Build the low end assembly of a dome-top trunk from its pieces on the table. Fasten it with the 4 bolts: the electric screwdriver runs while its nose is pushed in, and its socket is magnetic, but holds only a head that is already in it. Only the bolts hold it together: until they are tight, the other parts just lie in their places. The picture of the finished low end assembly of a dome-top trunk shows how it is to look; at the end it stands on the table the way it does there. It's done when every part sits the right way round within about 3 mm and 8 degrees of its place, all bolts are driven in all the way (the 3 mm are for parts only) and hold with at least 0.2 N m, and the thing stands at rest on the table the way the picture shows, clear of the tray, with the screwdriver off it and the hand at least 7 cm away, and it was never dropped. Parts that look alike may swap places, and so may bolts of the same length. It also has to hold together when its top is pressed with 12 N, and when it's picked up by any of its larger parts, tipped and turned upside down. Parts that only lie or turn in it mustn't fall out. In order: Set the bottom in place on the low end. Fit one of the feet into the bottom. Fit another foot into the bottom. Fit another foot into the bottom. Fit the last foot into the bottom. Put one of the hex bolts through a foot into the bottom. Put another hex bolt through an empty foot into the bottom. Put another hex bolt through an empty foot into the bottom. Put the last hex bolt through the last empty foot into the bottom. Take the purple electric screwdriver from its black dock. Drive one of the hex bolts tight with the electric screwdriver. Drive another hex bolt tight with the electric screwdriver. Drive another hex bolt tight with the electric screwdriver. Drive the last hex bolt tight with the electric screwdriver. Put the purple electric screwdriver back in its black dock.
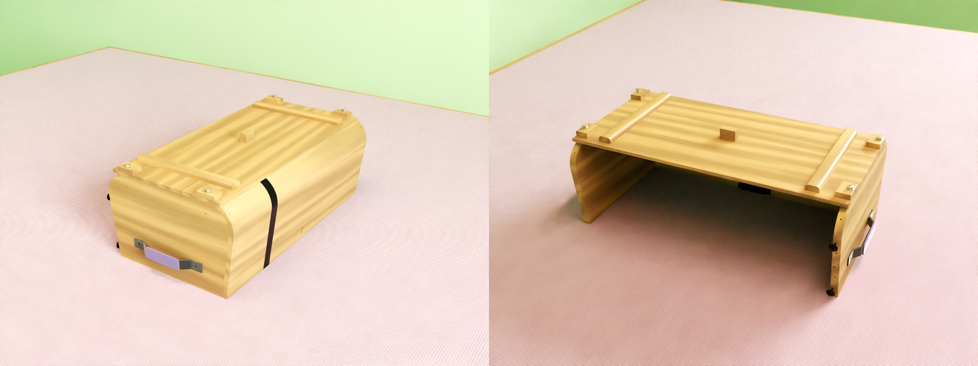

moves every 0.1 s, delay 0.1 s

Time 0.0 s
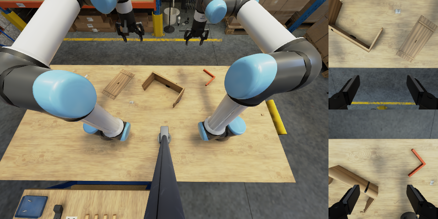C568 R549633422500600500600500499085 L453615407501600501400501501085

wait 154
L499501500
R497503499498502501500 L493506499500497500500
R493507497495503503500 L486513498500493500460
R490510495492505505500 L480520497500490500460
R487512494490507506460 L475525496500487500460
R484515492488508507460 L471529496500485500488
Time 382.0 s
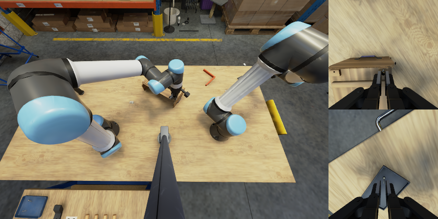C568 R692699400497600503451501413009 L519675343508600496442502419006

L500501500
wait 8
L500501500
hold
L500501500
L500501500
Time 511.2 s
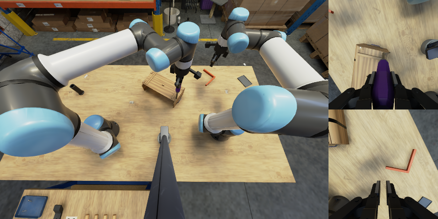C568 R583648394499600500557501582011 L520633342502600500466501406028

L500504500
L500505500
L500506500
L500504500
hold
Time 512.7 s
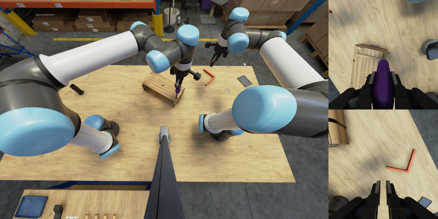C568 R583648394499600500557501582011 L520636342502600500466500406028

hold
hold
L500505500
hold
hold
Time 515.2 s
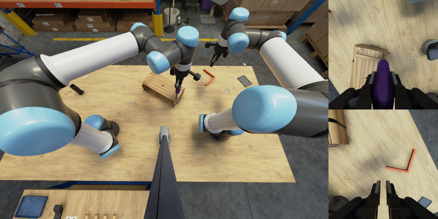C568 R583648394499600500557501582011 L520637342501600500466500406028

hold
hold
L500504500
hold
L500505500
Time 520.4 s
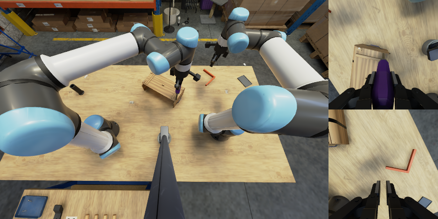C568 R583648394499600500557501582011 L520637342502600500466500406028

hold
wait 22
L499504498502500500500
L497504493505500498500
L494504487509500497500
L493503481512500496500
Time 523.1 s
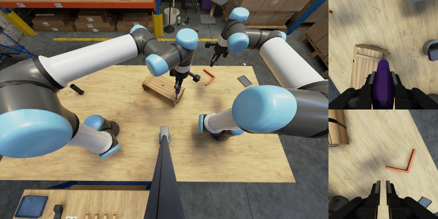C568 R583648394499600500557501582011 L520637341503600503466504406028

L493504479514500496500
L493505479514500496500
L492506480513500496500
L492507480512500496500
L492508481513500496500
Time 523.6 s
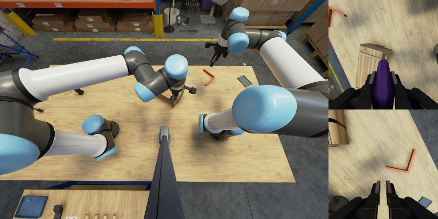C568 R583648394499600500557501582011 L516638330511595527468530410028

L492508482512500496500
L493502485510500497500
L495491491506499499500
L493483498
L483482504498500501500
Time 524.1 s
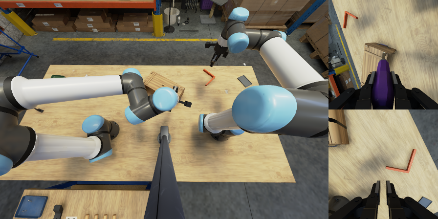C568 R583648394499600500557501582011 L512639322518587546471550418028

L471484511495500501500
L463487515494500502500
L459489517493500503500
L455490518493500503500
L454491518493500503500
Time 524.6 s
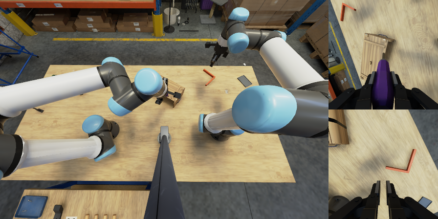C568 R583648394499600500557501582011 L497632328516591538470541414028

L454491518492500504500
L455491519492499504500
L455490519493499504500
L454490520493500504500
L453489520492500504500
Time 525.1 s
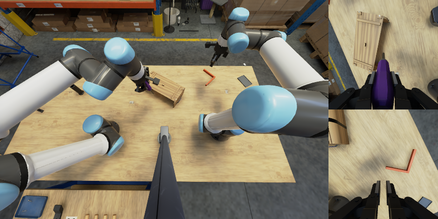C568 R583648394499600500557501582011 L472627338511596525468527409028

L452490520492500504500
L452492519492500504500
L452494518492499504500
L450494517493499503500
L450493516494500503500
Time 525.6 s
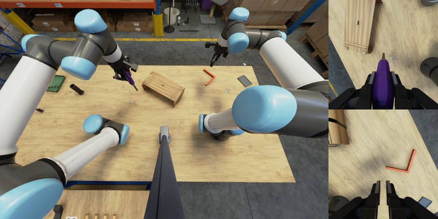C568 R583648394499600500557501582011 L446623348506599511467512406028

L450494516495500503500
L450496516495500503500
L450496514
L449497512497500502500
L450499511
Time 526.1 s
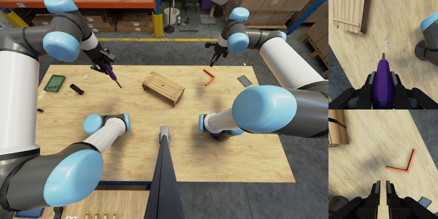C568 R583648394499600500557501582011 L419620357503600503467503406028

L451501511
L451499509
L449498508
L450497507
L449498508
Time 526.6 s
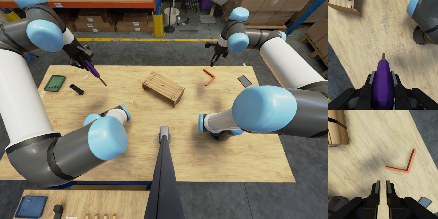C568 R583648394499600500557501582011 L392620362502600501467502406028

L449500508
L449503508499500501500
L448502508
L449501507
L449502507
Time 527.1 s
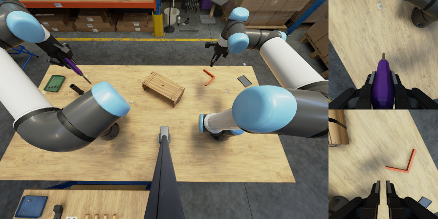C568 R583648394499600500557501582011 L364620366501600501467501406028

L449503507
L451503506
L452503505
L454504506
L458504508
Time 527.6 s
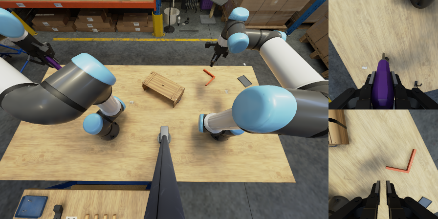C568 R583648394499600500557501582011 L337622369501600501467501406028

L463504507
L470505505
L477508503
L485513502
L493516501
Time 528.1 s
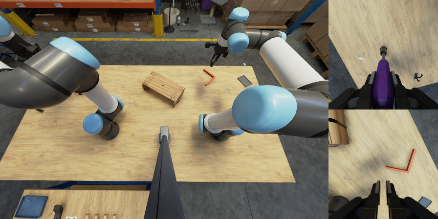C568 R583648394499600500557501582011 L319625372500600501466501406028

L499516501
L500513501
L500510501
L500504501
L501501500
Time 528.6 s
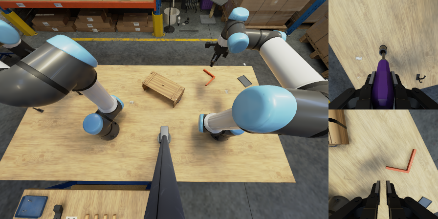C568 R583648394499600500557501582011 L317633373500600501467501406028

hold
hold
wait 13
L500506500
L500514500
L499520501
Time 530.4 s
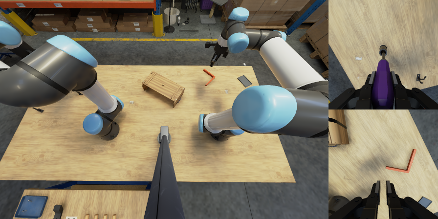C568 R583648394499600500557501582011 L317634373500600501467501406028

L498522501
L498523501
L499523501
L500522500
L500520499
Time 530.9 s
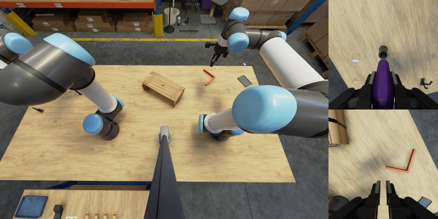C568 R583648394499600500557501582011 L316647373500600500467501406028

L500519499
L500517500
L500514500
L500511500
L499509501
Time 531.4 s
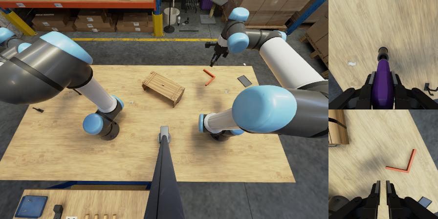C568 R583648394499600500557501582011 L316657373500600500467501406028

L499508501
L500505500
hold
hold
hold
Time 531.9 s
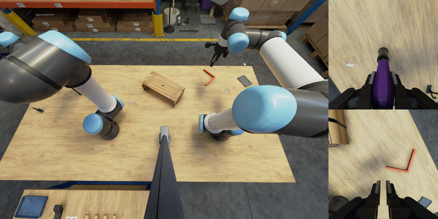C568 R583648394499600500557501582011 L316661373500600501467501406028

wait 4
L500500500
L500501500
L500502500
L500502500
L500502500
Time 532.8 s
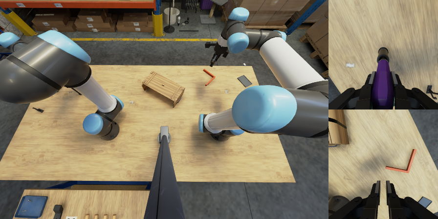C568 R583648394499600500557501582011 L316662373500600501467500406028

hold
hold
hold
hold
hold
hold
L500501500
hold
L500502500
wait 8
L501501500
L502500499
L502499500
L502498500
L501497500
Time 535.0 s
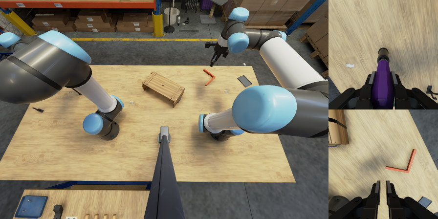C568 R583648394499600500557501582011 L316662373500600501467501406028

hold
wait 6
L500500500
L500501500
L500502500
L500502500
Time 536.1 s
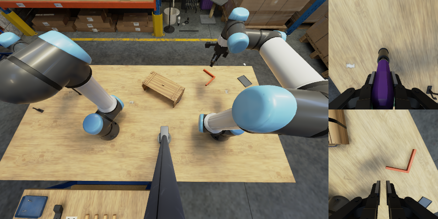C568 R583648394499600500557501582011 L317662373500600501467501406028

L500502500
L500502500
L500502500
L500502500
L500502500
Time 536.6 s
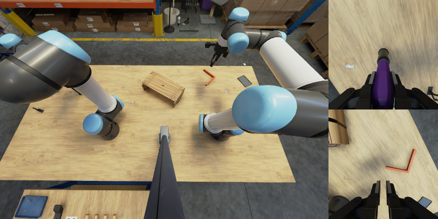C568 R583648394499600500557501582011 L317663373500600501467501406028

L500502500
L500501500
hold
L500501500
hold
L500502500
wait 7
L500502500500500501522
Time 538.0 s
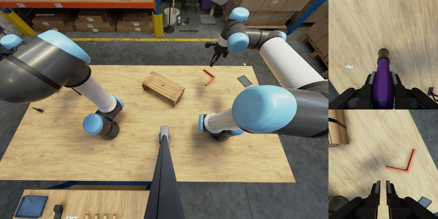C568 R583648394499600500557501582011 L317664373500600501467501406028

hold
L500502500500500500500
hold
hold
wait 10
L500497500
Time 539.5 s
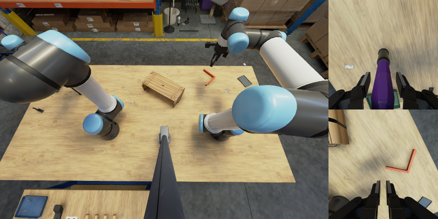C568 R583648394499600500557501582011 L317665373500600501467500406050

L500491500
L500484501
L499479500
L499477499
L499476499
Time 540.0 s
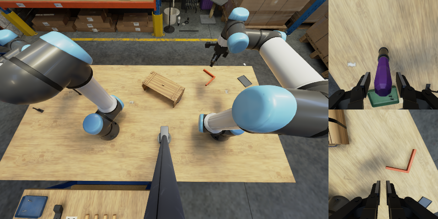C568 R583648394499600500557501582011 L316657373499600501467500406050

L500477500
L499478501
L499481501
L500485501
L501490501
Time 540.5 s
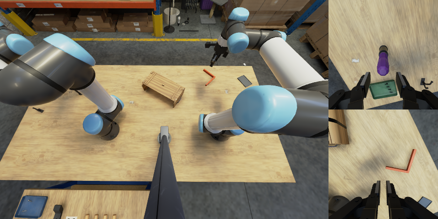C568 R583648394499600500557501582011 L316646373500600501467500406050

L500495500
hold
hold
hold
hold
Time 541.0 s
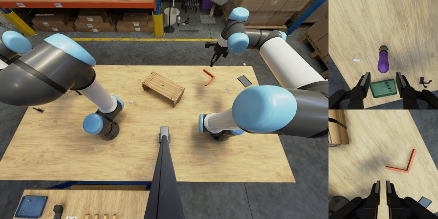C568 R583648394499600500557501582011 L316644373500600501467500406050

hold
hold
hold
hold
hold
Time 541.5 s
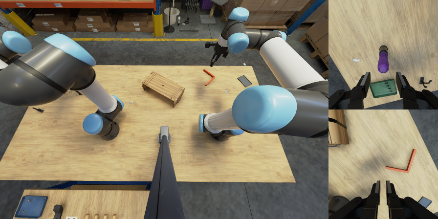C568 R583648394499600500557501582011 L316644373500600501467500406050

done
